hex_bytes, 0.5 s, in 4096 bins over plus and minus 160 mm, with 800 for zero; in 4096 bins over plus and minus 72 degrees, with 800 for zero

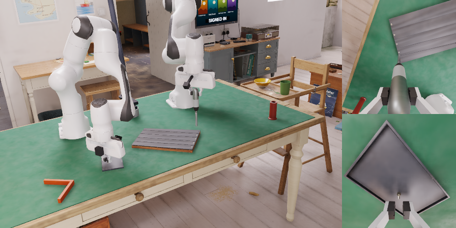R -335 771 1362, 0 100 0, 86 0 -51, 12. L 92 547 1583, 0 100 -1, -87 0 49, 30. Camera 797, -2 38 92, 100 5 0

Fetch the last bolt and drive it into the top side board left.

7FE802862800800800D86800800800800800800FF5
